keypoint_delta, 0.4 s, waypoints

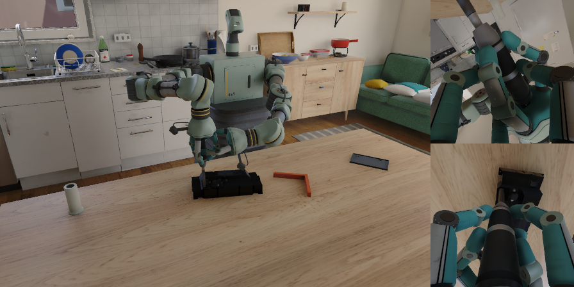R -44 468 923, 3 100 3, 25 -3 97, 23, tips 0 -22 145, 17 9 145, -15 7 144. L -45 432 928, -98 15 -16, 16 2 -99, 21, tips 0 28 146, 9 -11 141, -6 -11 141. Base. Camera 625, 0 41 91, 100 1 0

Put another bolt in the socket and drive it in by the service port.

R499502500505499513497500485t502523488i476481482m515491491 L500502501498500515503501485t500473488i494518493m506520492 B500500500
